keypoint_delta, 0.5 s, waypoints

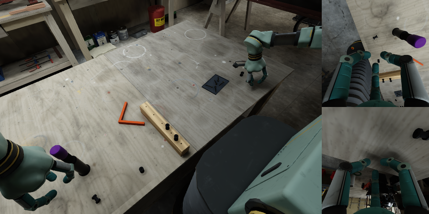R 490 613 647, 32 94 -13, 76 -18 62, 28, tips 0 -22 147, 19 11 147, -19 11 147. L -273 401 89, 0 100 0, -81 0 59, 27, tips 0 22 146, 19 -10 146, -19 -10 146. Base. Camera 661, -4 78 62, 100 5 0

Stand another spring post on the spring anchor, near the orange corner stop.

R510496571450506517428522528t500500500i500500500m500500500 L500500500497500503504500498t500500500i500500500m500500500 B500500500
